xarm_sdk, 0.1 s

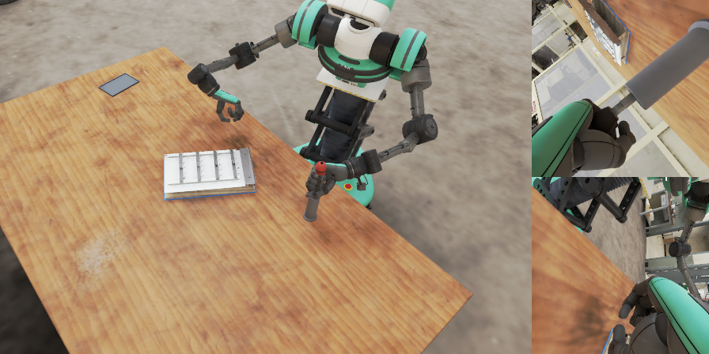R 548 -282 74, 39 39 -83, -69 72 1, 2, tips 18 35 106, 18 60 108, 6 43 74, -10 40 66, -22 39 60. L 795 150 167, 99 -9 -12, 11 98 17, 0, tips 35 -64 103, 20 -38 67, 5 -36 67, -9 -33 62, -22 -31 61. Base. Camera 1582 374 1115, -61 -29 -74, -49 87 6
right.set_servo_cartesian([548.1, -281.8, 74.3, 179.6, 33.6, -136.3])
right.set_gripper_position(14)
right.move_thumb(17.6, 34.9, 106.2)
right.move_index(18.4, 59.6, 107.6)
right.move_middle(6.3, 43.3, 74.3)
right.move_ring(-10.1, 40.1, 65.9)
right.move_little(-21.7, 38.6, 59.8)
left.set_servo_cartesian([795.0, 149.9, 166.7, 126.0, 77.8, 120.1])
left.set_gripper_position(0)
left.move_thumb(35.2, -64.1, 102.7)
left.move_index(19.9, -38.0, 67.1)
left.move_middle(5.4, -36.4, 67.3)
left.move_ring(-9.1, -32.5, 62.5)
left.move_little(-22.1, -31.1, 60.5)
base.move(0.0, 0.0, 0.0)

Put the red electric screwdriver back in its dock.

right.set_servo_cartesian([547.8, -281.9, 74.8, 179.6, 33.6, -136.3])
right.set_gripper_position(11)
right.move_thumb(17.6, 35.5, 106.3)
right.move_index(18.3, 59.7, 107.6)
right.move_middle(6.3, 43.3, 74.4)
right.move_ring(-10.1, 40.1, 66.0)
right.move_little(-21.5, 39.1, 59.4)
left.set_servo_cartesian([794.5, 149.6, 150.0, 126.8, 77.7, 120.9])
left.move_thumb(34.7, -65.3, 102.1)
left.move_index(20.9, -46.1, 55.2)
left.move_middle(5.1, -46.5, 59.7)
left.move_ring(-10.2, -42.5, 56.5)
left.move_little(-21.1, -39.1, 47.6)
base.move(-0.1, 0.2, 0.0)
